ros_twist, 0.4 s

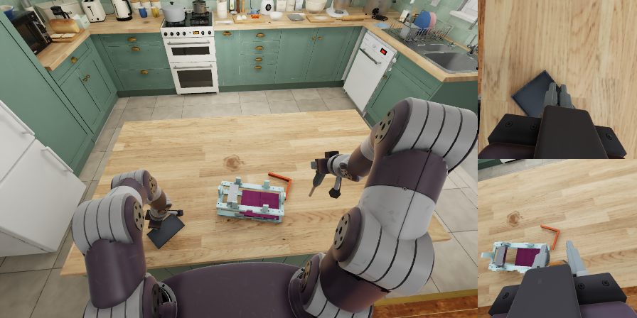R 470 -350 350, 64 -1 -77, -1 -100 0, 35. L 426 344 37, 2 40 -92, 100 -8 -2, 8. Base. Camera 20 -8 950, 64 -6 -76, -9 -100 0

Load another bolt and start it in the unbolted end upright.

right_twist: {linear: {x: 0.000, y: 0.000, z: 0.000}, angular: {x: 0.00, y: 0.00, z: 0.00}}
right_gripper: {position: 0.031}
left_twist: {linear: {x: -0.019, y: 0.005, z: -0.008}, angular: {x: 0.05, y: -0.01, z: 0.27}}
left_gripper: {position: 0.009}
cmd_vel: {linear: {x: 0.000, y: 0.000}, angular: {z: 0.000}}
